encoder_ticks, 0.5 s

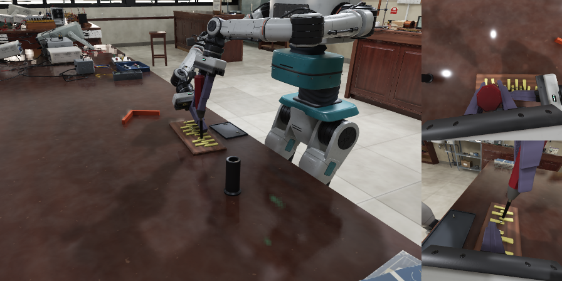R joints 64 32 -91 72 -47 46 -84, 500 2 34, -5 81 -58, 100 6 0, 0. L joints 89 20 -92 91 -108 83 -103, 545 57 148, 31 2 -95, 9 -100 0, 33. Torso joints 348. Base. Camera 973 1037 489, -40 -82 -40, -90 44 0
2780,2410,1010,2870,1514,2569,1087,0,3063,2275,997,3080,815,2992,881,33,348,0,0,2048

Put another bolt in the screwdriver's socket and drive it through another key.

2780,2409,1010,2869,1515,2570,1087,0,3059,2273,994,3079,811,2990,883,0,348,0,0,2048
